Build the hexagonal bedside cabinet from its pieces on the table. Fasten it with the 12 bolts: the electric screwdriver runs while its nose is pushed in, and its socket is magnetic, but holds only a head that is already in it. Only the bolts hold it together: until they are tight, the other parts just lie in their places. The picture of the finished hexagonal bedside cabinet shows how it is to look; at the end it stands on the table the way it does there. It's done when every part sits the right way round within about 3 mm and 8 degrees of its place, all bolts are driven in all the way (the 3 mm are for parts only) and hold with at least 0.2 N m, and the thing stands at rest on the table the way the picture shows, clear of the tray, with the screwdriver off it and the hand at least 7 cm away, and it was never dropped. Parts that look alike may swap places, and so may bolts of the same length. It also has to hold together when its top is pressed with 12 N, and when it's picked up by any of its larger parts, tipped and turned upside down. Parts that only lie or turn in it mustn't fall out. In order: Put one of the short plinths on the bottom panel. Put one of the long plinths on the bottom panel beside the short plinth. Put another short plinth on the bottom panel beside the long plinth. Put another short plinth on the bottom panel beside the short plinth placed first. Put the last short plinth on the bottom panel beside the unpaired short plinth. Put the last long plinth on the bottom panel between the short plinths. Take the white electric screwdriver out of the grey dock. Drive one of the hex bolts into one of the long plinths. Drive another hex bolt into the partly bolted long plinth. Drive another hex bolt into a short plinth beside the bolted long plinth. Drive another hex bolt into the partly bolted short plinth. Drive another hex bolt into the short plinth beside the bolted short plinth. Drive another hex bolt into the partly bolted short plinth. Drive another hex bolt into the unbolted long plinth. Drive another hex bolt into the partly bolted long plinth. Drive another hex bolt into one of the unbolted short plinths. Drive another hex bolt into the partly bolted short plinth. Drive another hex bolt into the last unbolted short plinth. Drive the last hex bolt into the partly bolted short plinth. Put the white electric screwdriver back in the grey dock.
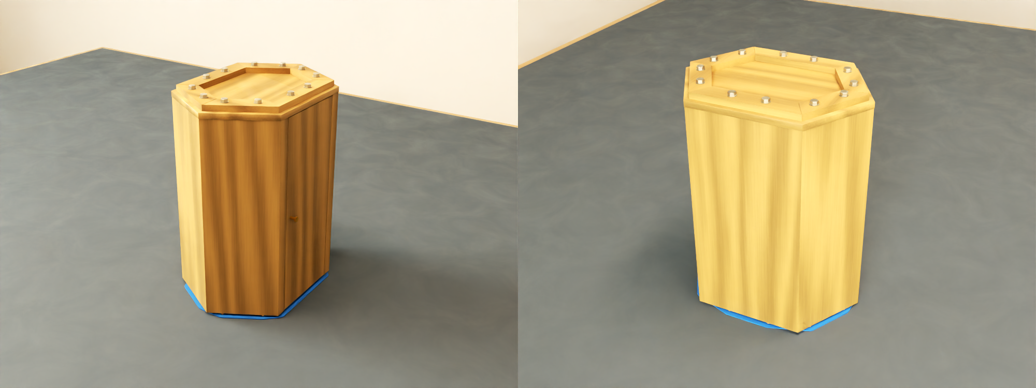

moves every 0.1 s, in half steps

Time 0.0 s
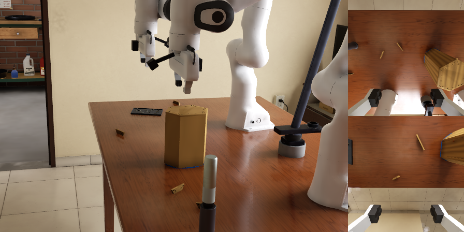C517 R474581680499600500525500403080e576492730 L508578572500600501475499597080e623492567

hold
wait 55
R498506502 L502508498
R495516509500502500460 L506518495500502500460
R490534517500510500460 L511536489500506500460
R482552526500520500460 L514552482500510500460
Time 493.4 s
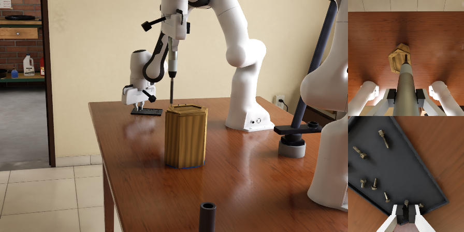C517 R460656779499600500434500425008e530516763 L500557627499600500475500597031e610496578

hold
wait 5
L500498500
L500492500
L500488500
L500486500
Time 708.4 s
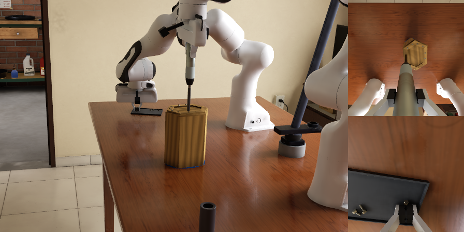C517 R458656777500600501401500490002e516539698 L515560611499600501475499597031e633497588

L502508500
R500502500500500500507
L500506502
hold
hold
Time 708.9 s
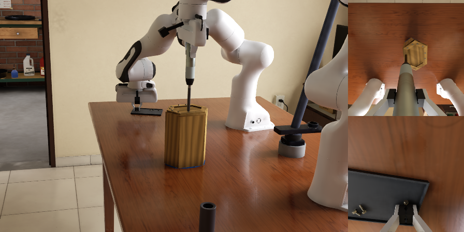C517 R458656777500600500401500490002e516539698 L514560611499600500475500597031e632497588

R500496500
R500488502
R500474500
R501460494498500498500
R504446480492500497500
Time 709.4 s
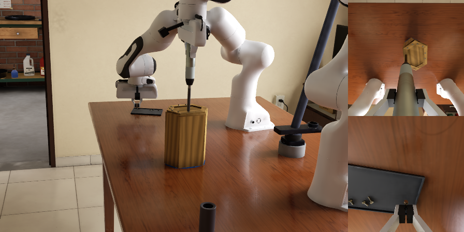C517 R459650776500600499401500490002e518536697 L514560611499600500475500597031e632497588

R510440463481498494500
R521440446473498493500 L502506500
R531444429467498491500e546430521
R540448416465496491500 L500508500
R543448409465496491500 L500508498
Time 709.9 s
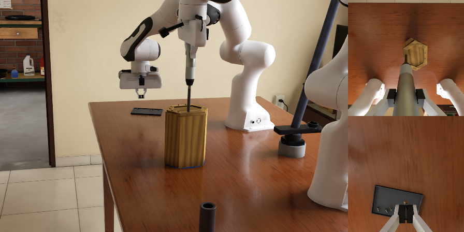C517 R466635758506596474401503487002e529520700 L514560611499600500475500597031e632497588

R543452403463496492500 L500506498
R538456402463496490500
R537462404463496490500
R537466406463496492500 L500508500
R537466408463496492500e540462540
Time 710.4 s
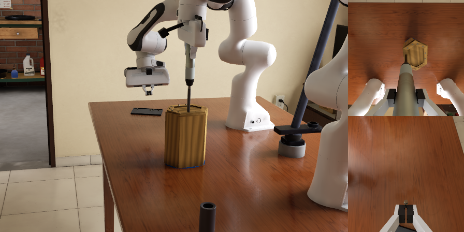C517 R475625736513585448402505483002e543507706 L514560611500600501475499597031e632497588

R537464406463496492500 L502506500
R537464404463496494500
R537466404465498493500
R539466404465498493500e533476547
R541464403463498494500
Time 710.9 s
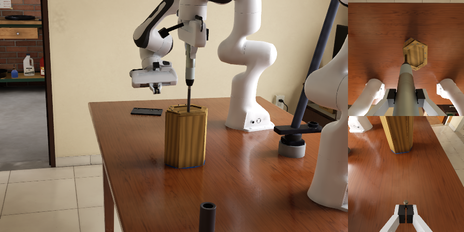C517 R486616708520561423402505479002e553499717 L515560611499600500475499597031e632497588

R541464403463498494500
R541468403463498494500 L500506502
R539472404463498494500e505496512
R537470406463498494500 L500506500
R537470408463498496500
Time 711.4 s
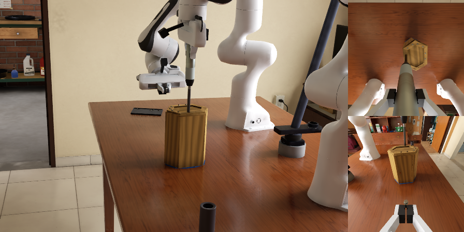C517 R496607683524532408403503476002e556496724 L514561611499600500475500597031e632497588

R537472404463500496500 L500508500
R538476402465500493500
R539478406465500493500
R534484416471500495500e494512456
R525490429480500498500
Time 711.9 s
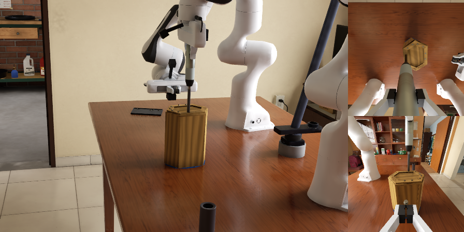C517 R506602659525504403403500475002e556499713 L514561611500600500475500597031e632497588

R515494448490500499500
R507498467
R502500482
R501502492
R500502498
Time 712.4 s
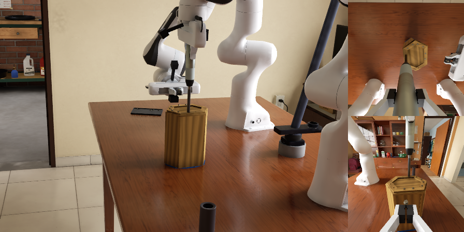C517 R507601653526501403403500474002e556499710 L514561611499600500475500597031e632497588

hold
hold
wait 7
L502502500
L502492500
L500480502
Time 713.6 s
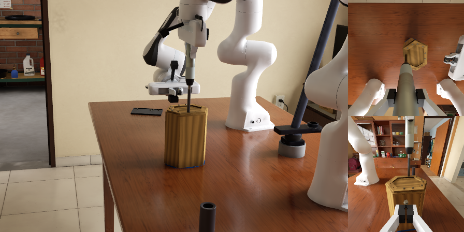C517 R507602653525501403403500475002e556499710 L515560611499600500475499597031e633497588

L498466504
L499454508
L499458514
L495466533
L491474551
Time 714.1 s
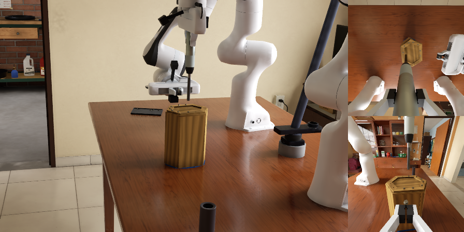C517 R507602653525501403403500475002e556499710 L514550616499600500475500597031e631497587

L485486574e465496495
L481498592
L482504598
L485504594e440498484
L488502582e464510520
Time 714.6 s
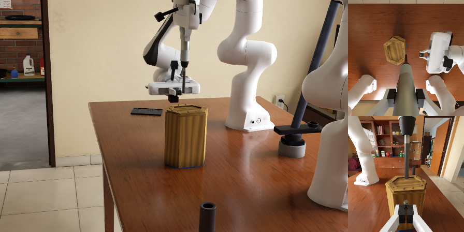C517 R507602653525501403403500475002e556499710 L510550639500600500475500597031e618496583

L487500568
L487502550
L489502531
L494502517
hold
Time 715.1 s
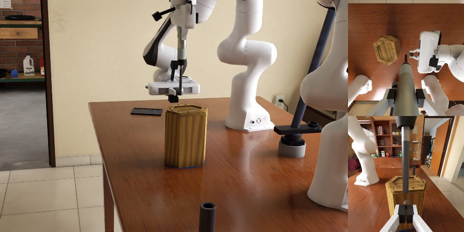C517 R507602653525501403403500475002e556499710 L508551649499600500475500597031e614500593

hold
hold
L500498500
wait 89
R502504498502500500500
R503508494508500501500
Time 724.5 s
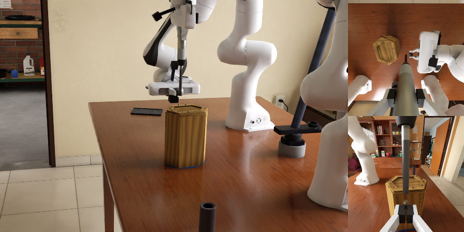C517 R507602653525502403403500475002e556499710 L508551649499600500475500597031e614500593

R505506485514500503500
R504502481517502504500
R504502483517502504500
R505500487513500505500
R501494492508500503500
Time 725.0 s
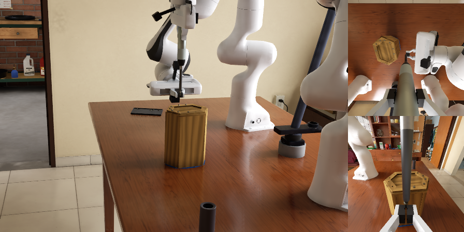C517 R508603649525515404403500475002e560496717 L508551649499600500475500597031e614500593

R500492498
R500492500
R500492500
R500492500
R500492500
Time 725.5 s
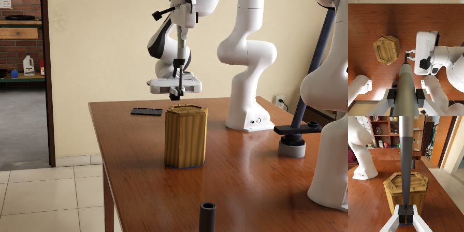C517 R508601649524516404403500475002e561495722 L508550649499600500475500597031e614500593

R500490500496500498500
R500490498492500499507
R502492498490500499500
R502492500490498497500
R502492500
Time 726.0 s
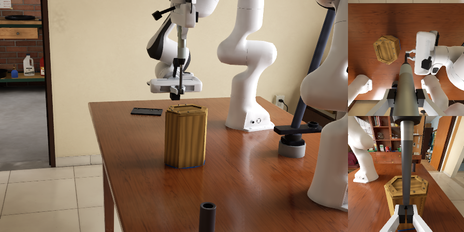C517 R509600649525510404403500475002e561496720 L508550649500600500475500597031e614500593

R500494500
R500500500
R500504500500500500500
hold
hold
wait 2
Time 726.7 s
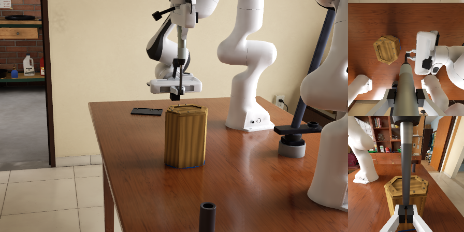C517 R509600649525509404403500475002e560496718 L508550649500600500475500597031e614500593

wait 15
R500500498500500500514
R500500498500500500507
R500500500
R500500502500500500497
hold
